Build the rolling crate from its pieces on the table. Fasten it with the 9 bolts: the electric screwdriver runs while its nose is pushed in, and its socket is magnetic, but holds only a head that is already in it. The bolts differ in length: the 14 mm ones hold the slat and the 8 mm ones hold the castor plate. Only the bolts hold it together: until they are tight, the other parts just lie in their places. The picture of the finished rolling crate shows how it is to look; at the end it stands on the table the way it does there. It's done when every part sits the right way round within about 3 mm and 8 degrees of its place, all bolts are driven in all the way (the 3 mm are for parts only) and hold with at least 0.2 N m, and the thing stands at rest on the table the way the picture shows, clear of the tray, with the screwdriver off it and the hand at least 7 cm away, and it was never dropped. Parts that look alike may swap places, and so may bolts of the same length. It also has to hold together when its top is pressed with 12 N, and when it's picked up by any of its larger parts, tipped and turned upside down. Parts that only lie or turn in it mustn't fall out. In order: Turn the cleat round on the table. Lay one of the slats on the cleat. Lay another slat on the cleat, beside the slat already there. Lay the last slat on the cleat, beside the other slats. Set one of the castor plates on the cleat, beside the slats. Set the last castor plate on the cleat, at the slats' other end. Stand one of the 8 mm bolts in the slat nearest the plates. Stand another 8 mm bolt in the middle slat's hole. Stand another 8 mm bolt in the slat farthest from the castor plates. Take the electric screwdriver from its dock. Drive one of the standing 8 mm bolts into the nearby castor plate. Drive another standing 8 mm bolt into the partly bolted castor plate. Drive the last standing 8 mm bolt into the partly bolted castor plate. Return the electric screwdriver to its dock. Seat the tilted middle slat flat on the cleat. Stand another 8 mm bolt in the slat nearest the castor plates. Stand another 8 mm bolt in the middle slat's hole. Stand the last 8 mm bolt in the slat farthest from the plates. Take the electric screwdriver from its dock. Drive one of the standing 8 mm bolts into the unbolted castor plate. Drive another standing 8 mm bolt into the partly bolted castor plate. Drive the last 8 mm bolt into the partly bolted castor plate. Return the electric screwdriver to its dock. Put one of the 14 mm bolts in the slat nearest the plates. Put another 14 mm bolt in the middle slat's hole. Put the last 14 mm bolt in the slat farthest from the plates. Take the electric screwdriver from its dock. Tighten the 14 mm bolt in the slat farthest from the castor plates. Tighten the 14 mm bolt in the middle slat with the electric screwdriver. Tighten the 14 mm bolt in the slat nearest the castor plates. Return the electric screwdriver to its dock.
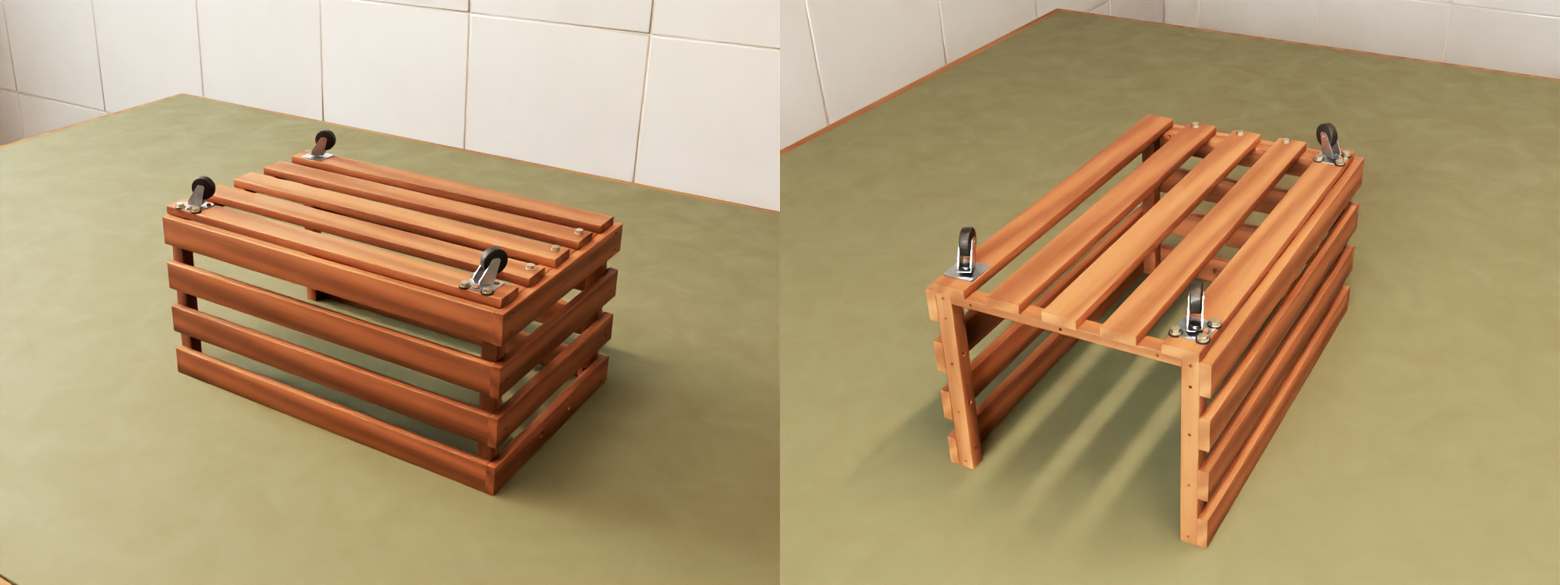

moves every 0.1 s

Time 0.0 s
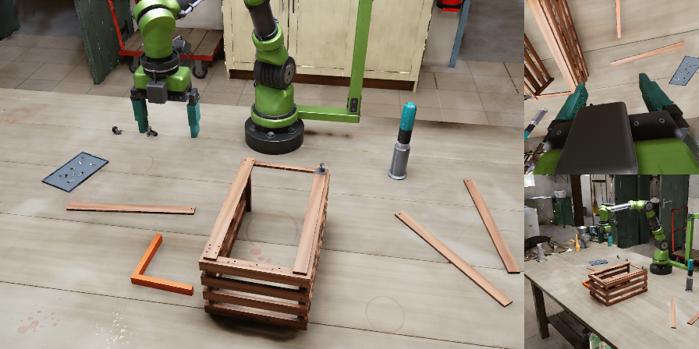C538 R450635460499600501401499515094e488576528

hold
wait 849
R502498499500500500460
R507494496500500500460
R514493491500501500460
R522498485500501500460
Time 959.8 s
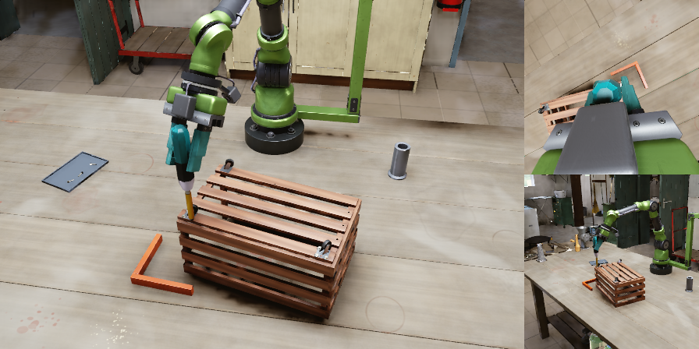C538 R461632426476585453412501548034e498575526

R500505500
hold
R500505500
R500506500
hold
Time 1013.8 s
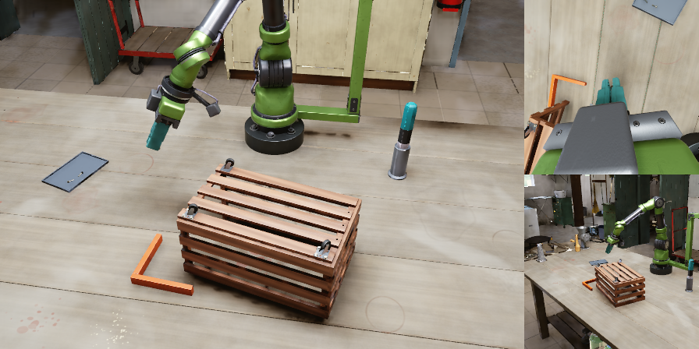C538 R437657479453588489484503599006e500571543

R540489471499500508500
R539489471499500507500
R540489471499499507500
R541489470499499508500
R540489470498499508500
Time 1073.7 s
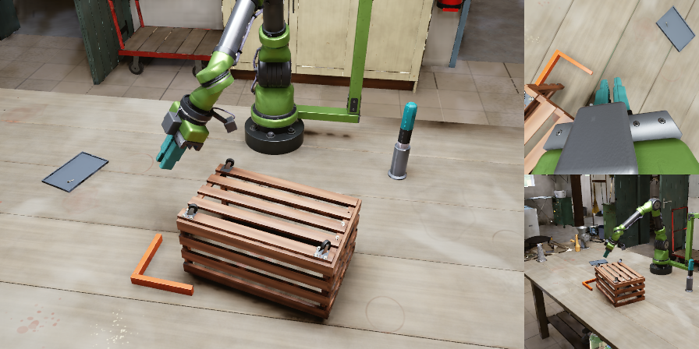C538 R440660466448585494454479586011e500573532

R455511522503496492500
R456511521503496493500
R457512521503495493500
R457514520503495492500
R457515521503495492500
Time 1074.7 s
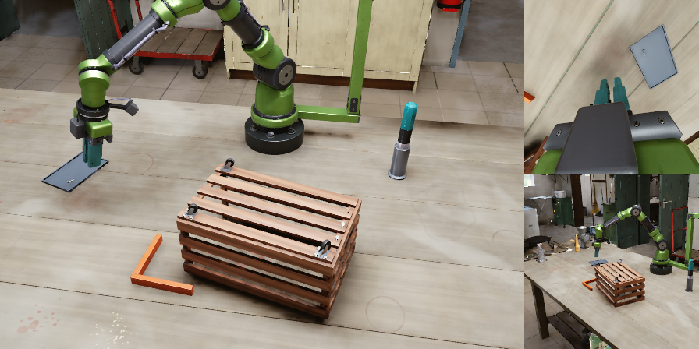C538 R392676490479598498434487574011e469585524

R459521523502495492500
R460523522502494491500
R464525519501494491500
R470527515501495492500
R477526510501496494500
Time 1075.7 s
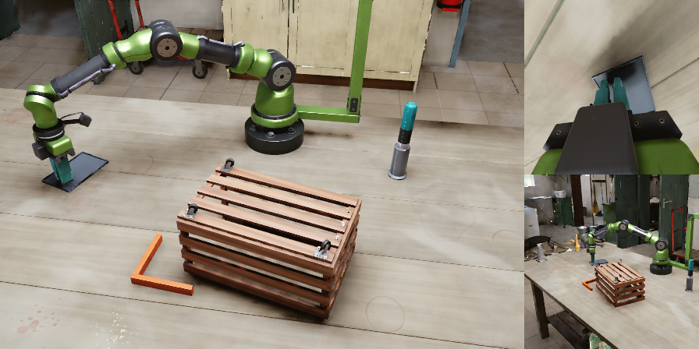C538 R369697501500600501424499566011e439615525

hold
R500500500
hold
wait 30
R501502500
R501505500
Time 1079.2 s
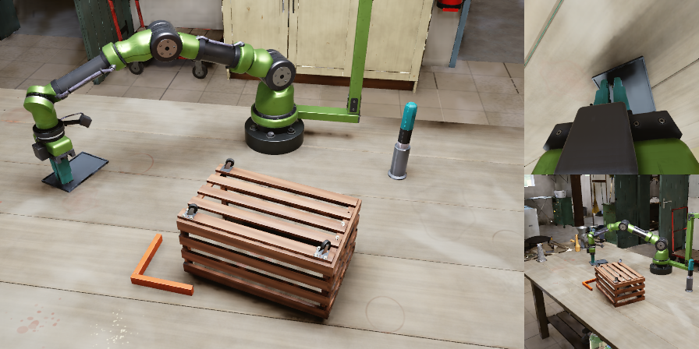C538 R369698501500600501424499566011e439615525

R501506500
R501507500
R500506500
R500504500
hold
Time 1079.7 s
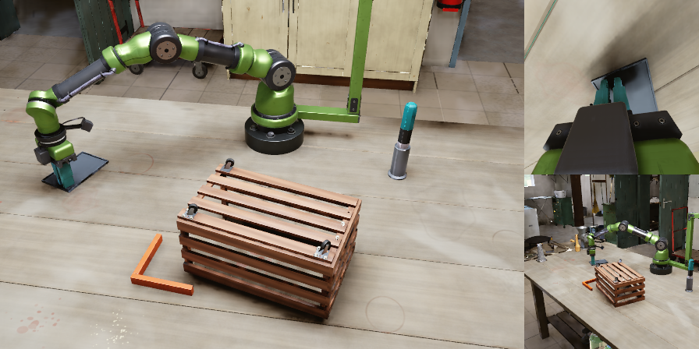C538 R370701501500600501424499566011e439616525

hold
R500500500500500500497
R500500500500500500504
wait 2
R500500500500500500504
hold
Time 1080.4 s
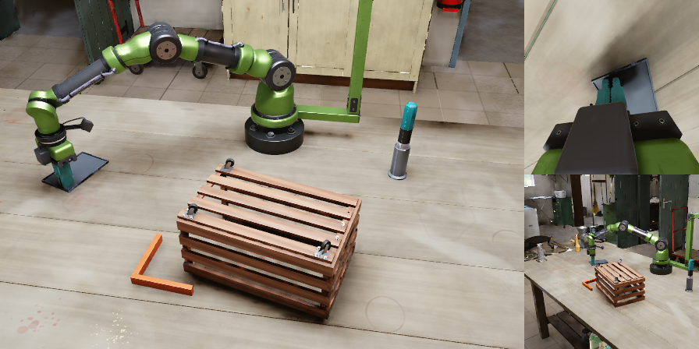C538 R370701501500600501424499566006e439616525

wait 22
R500499500
R500496500
R500492499
R502486499500500501500
R505479498500501502500
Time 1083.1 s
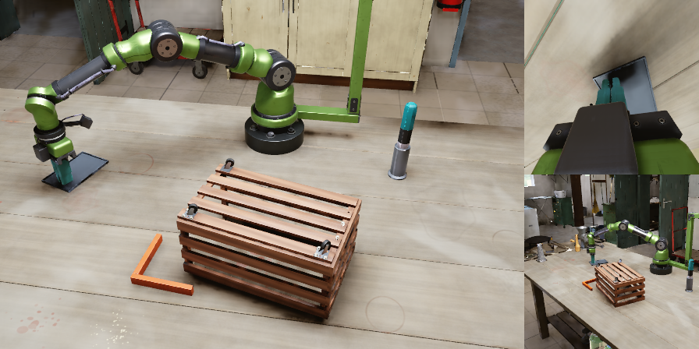C538 R370697501499600501424499565006e440614525

R511473495500503504500
R518469491500504506500e527466493
R526467487500505507500
R532468486500506508500
R537472485499506508500
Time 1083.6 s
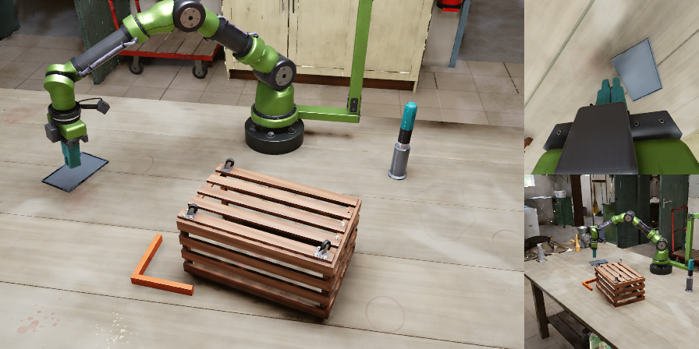C538 R380682496488599500430491570006e456594523

R539475483499506508500
R540478482499506508500
R540479482499506508500
R541481482499506508500
R542482483499506508500
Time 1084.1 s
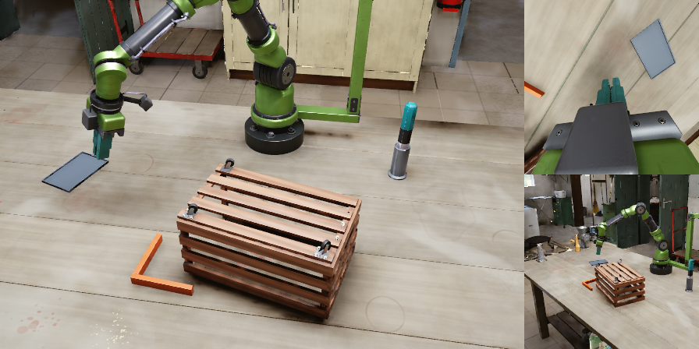C538 R404668486470595500441482579006e480579525

R543484482498505508500
R544485481498505507500
R544485482498506507500
R544486482498506508500
R544487482498505508500
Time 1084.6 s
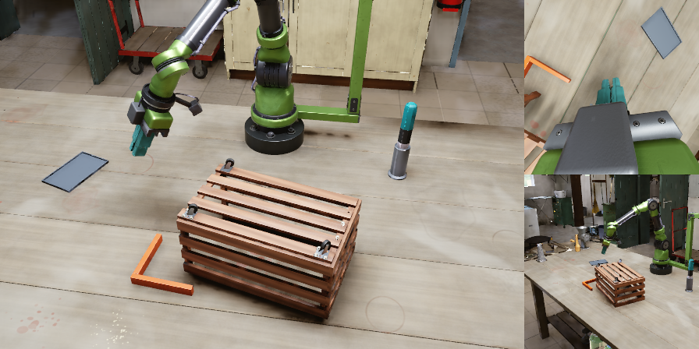C538 R429659476455589499453477585006e497573532

R544487482497505507500
R543488482497505507500
R543489482497505508500
R544490482497505508500
R545491481497505507500
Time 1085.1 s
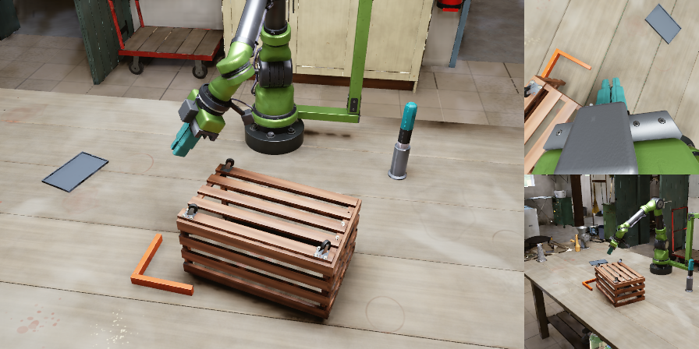C538 R453652466442581498464476590006e504572535

R544492481497505507500
R545492481497504508500
R545492481497504508500
R545493481496504508500
R544495481496504508500
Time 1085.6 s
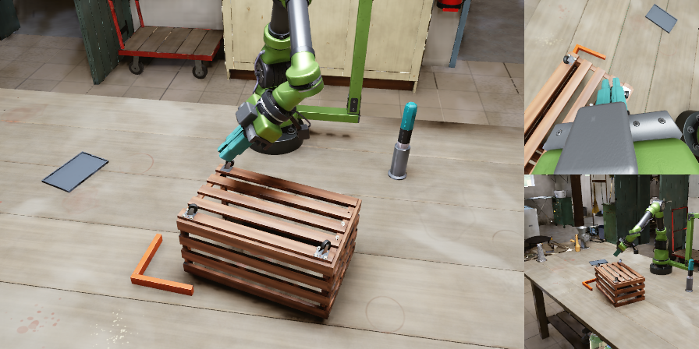C538 R479647456430571498476479595006e512575528

R544496481496504508500
R544496480496504508500
R545496480495503509500
R545497481495503509500
R545498482495504509500
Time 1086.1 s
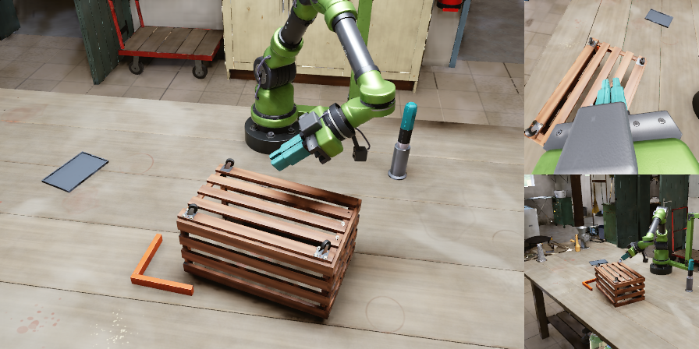C538 R504645445419559498486485598006e527584516

R545499481495504509500
R545501481495503509500
R545505481494503510500
R543508482494503511500
R536514484494503511500
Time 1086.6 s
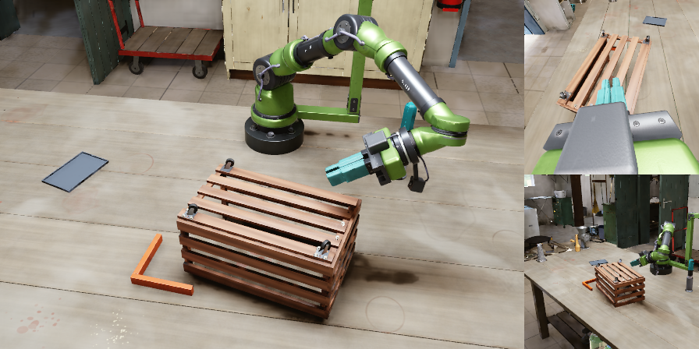C538 R529646436410543499496494600006e547606505

R528518487494502509500
R515521492496501506500
R503520496
R497514498
R497508499
